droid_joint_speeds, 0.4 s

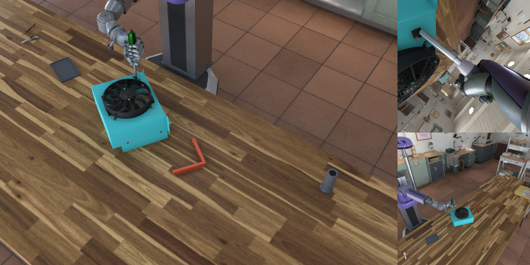R joints -18 82 68 -96 59 -6, 646 380 268, 76 65 -10, -65 75 -13, 0, tips 35 64 103, 19 32 75, 5 29 74, -9 26 68, -20 28 64. Torso joints 650. Base. Camera 1496 1298 1344, -52 -37 -77, -59 81 0

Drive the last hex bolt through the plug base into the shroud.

[0.00, 0.00, 0.000, 0.00, 0.00, 0.00, 1.00, -0.001, 0.001, -0.003, 0.000, 0.000, 0.000, 0.000, 0.000, 0.000, 0.000, 0.000, 0.000, 0.000, 0.000, 0.000, 0.000, 0.000, 0.000, 0.000]
